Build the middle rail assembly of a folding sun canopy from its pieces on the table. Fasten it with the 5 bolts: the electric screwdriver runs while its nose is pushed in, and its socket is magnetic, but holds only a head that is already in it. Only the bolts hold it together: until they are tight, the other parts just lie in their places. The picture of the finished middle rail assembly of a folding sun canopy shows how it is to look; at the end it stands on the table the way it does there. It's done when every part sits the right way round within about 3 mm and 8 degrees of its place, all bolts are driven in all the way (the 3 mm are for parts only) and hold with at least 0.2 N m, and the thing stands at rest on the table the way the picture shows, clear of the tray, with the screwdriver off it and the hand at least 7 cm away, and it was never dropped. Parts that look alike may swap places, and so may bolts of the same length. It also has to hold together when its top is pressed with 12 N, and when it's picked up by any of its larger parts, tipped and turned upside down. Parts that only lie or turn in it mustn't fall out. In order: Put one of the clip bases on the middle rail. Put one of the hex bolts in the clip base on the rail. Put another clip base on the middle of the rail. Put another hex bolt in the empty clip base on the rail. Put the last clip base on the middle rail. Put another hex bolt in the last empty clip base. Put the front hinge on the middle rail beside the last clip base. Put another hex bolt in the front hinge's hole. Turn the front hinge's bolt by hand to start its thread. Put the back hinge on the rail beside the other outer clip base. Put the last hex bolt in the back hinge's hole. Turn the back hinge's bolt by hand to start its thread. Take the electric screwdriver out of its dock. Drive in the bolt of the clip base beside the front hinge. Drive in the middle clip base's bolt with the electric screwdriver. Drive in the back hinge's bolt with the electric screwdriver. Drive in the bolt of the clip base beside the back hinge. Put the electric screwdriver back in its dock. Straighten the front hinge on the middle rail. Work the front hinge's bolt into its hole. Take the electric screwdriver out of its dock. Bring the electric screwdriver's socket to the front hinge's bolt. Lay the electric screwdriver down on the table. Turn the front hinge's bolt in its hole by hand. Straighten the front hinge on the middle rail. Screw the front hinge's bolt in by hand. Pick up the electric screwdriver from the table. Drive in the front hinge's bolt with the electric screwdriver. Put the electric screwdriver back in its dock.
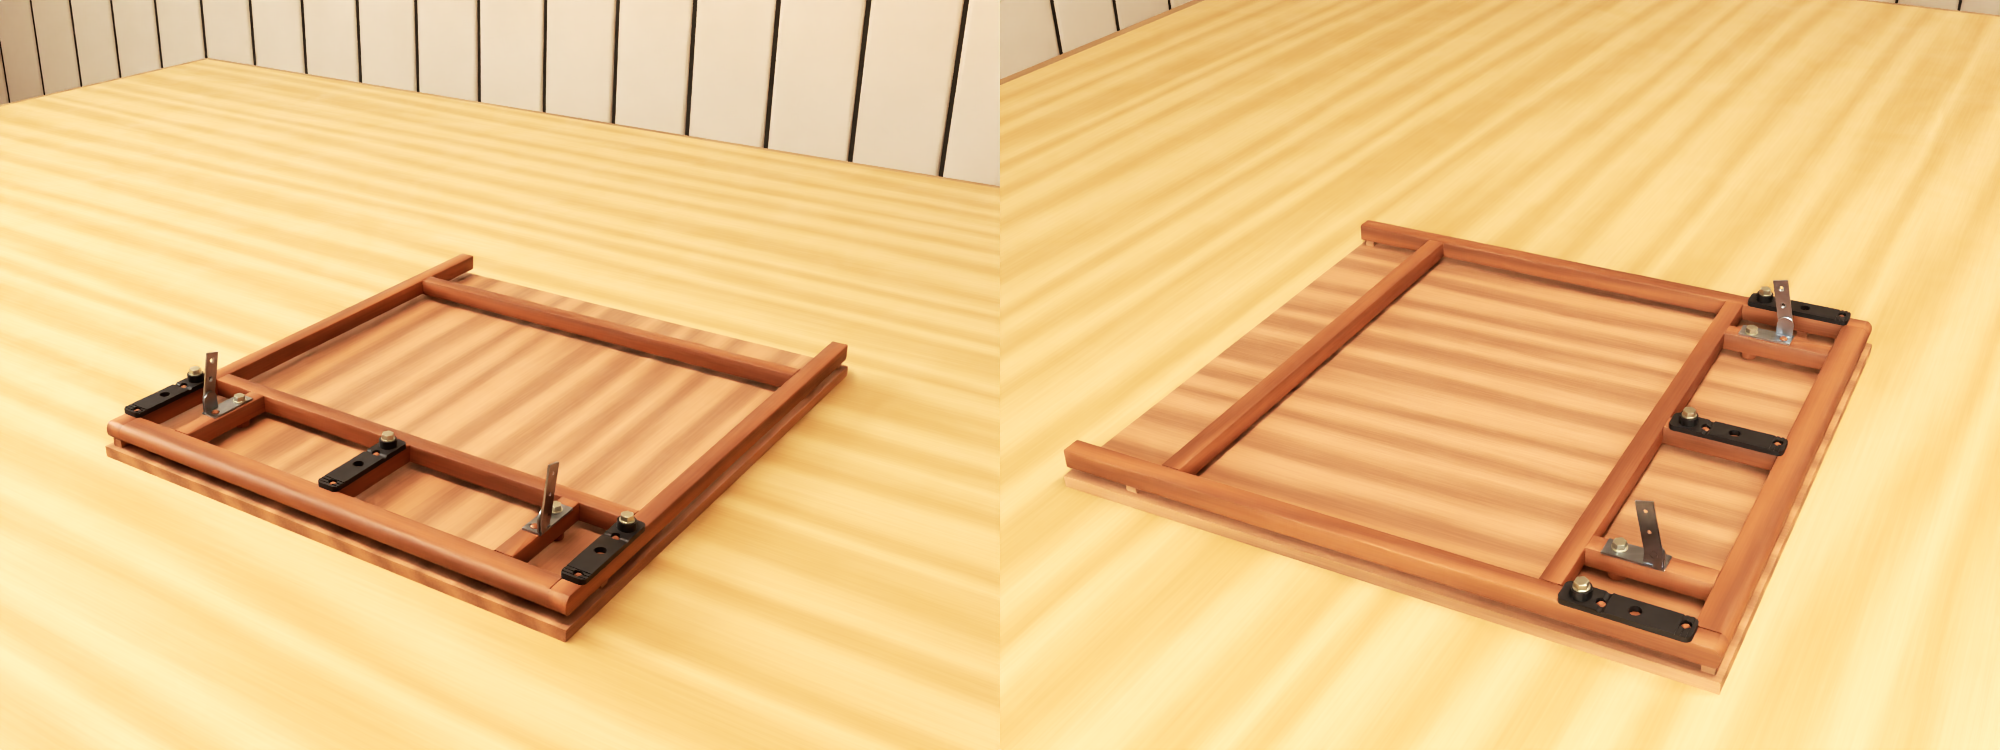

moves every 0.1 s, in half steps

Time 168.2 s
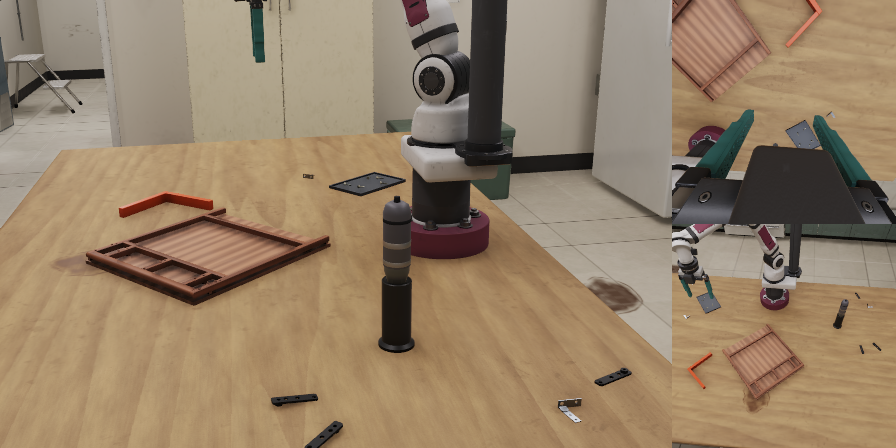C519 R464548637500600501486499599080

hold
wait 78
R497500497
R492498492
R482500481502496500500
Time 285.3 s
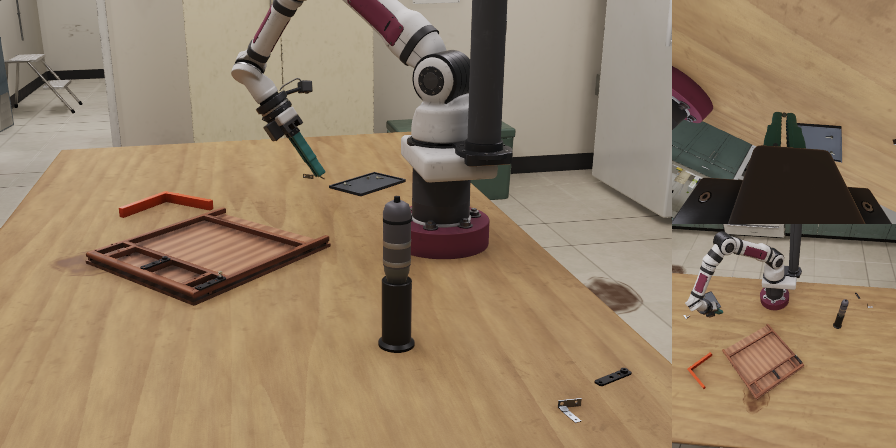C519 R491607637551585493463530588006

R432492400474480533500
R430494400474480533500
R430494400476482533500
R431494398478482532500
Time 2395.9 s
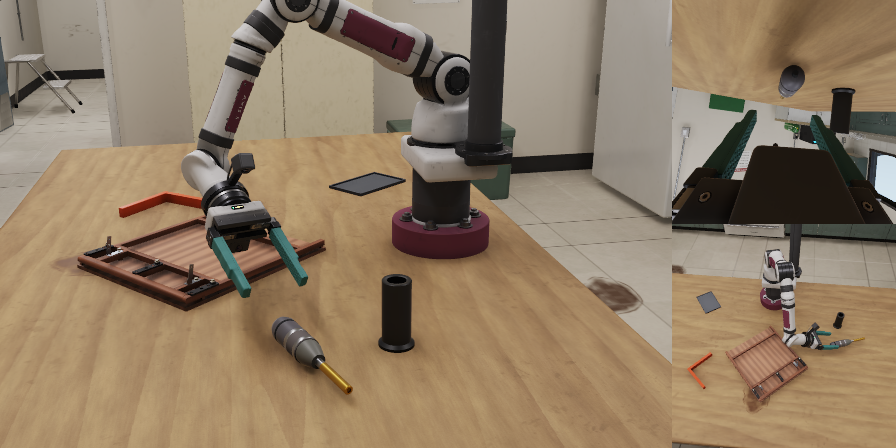C519 R481604486545543421586504551072

R527540471497512487500
R515540487
R507532495498502498500
R502522498
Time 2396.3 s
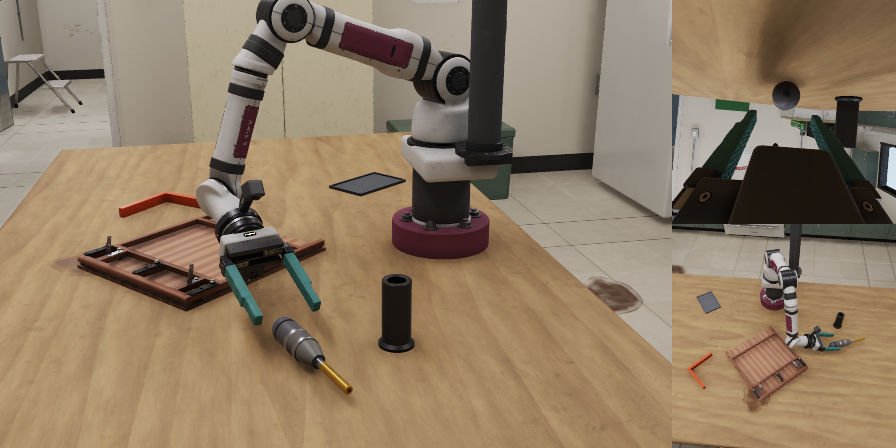C519 R484612484544539419588500548072

R500512500500502500500
hold
hold
hold
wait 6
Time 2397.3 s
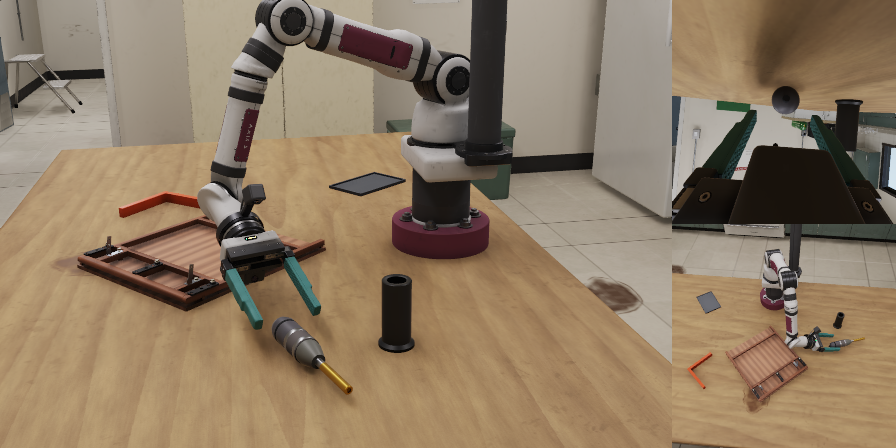C519 R484613484543539419588500547072

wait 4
R500502498500500500484
R503506495
R507510489
R508516483
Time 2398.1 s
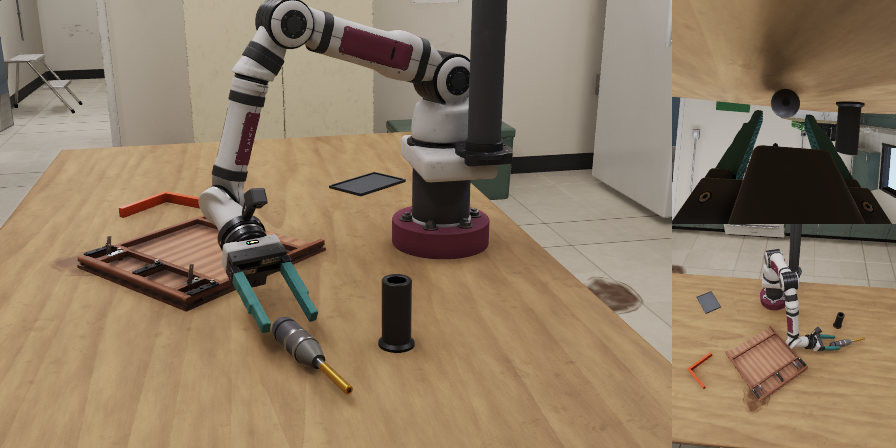C519 R485614482543540419588500547056

R509520479
R512522476
R513520478
R511516478
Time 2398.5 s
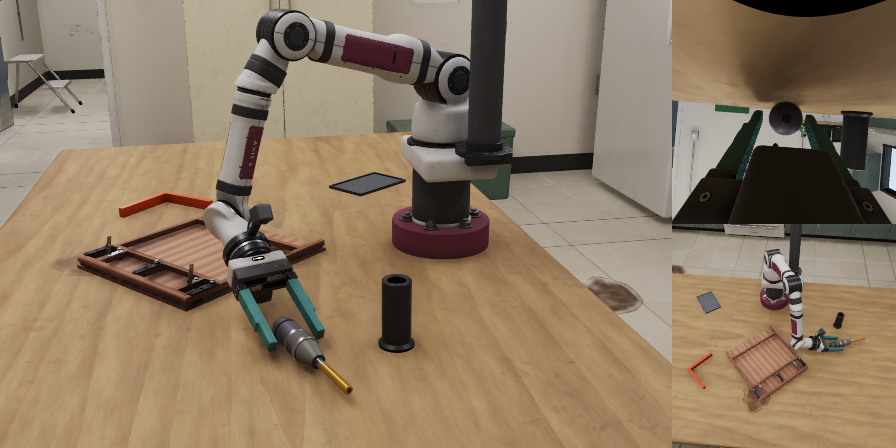C519 R487618477543539419588500547056

R511514480
R510512482
R510508484
R507504487
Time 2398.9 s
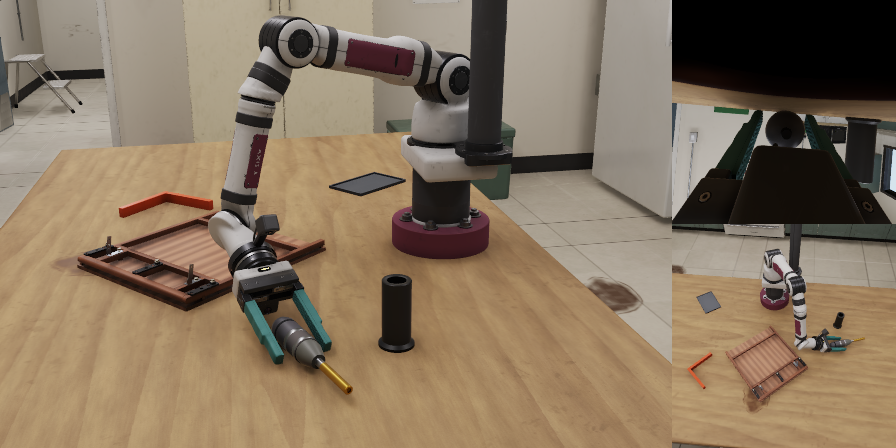C519 R489621474543540419588500547056

hold
R502500498
hold
R500500500500500500460
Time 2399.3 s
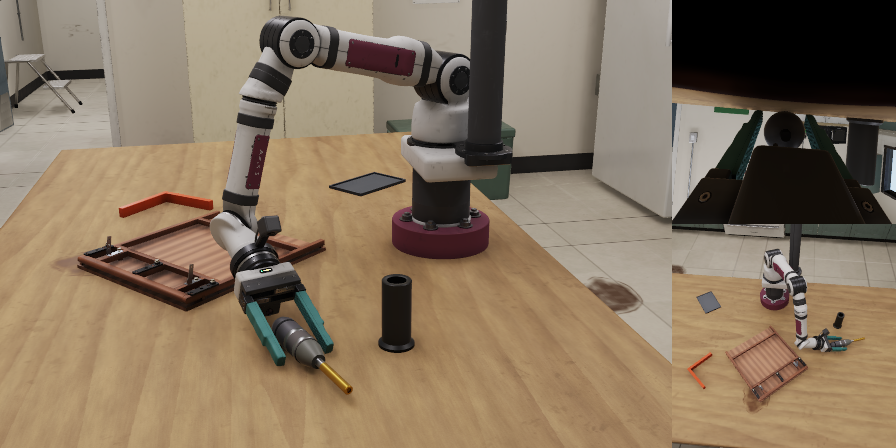C519 R490621473543540419588500547056

R500500500500500500460
R500500500500500500460
R500500500500500500460
R500500500500500500461
